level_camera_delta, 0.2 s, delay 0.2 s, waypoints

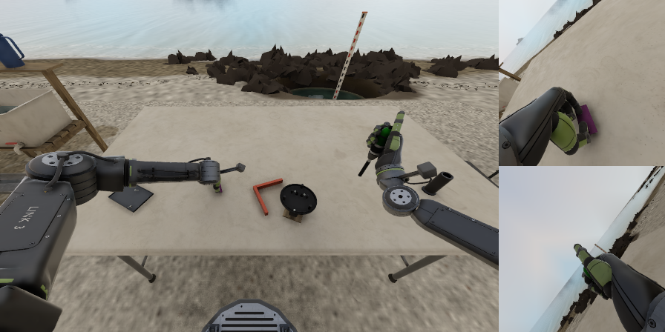R 343 287 448, -54 -20 81, 84 -22 51, 0, tips 68 94 80, 22 47 83, 6 36 71, -12 35 71, -28 43 74. L -136 577 455, 0 100 0, 28 0 -96, 7, tips 17 -31 106, 18 -62 108, 6 -43 74, -10 -40 66, -21 -39 59. Base. Head 0 45. Camera 589, 0 71 71, 100 0 0

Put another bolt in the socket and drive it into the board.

R501500501500500500500t496502500i500500499m500502498r500501497l500500498 L494500498500499500499t500500500i500500500m500500500r500500500l500500500 B500500500
